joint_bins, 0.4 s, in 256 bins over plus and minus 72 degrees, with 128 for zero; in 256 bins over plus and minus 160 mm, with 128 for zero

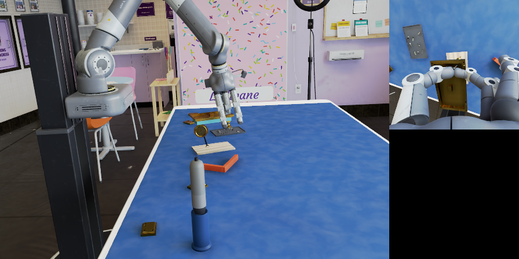R joints -39 32 -48 120 42 52 23, 551 45 157, 13 21 -97, 13 -97 -19, 0, tips 0 -12 158, 30 105 171, 0 8 159, -30 108 170. Torso joints 754. Base. Camera 456 -1366 504, -3 96 -28, 100 1 -6

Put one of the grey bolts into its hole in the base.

127 128 127 128 127 129 128 0 128 128 128 128 128 128 128 128 128 128 128 128 121 128 128 128
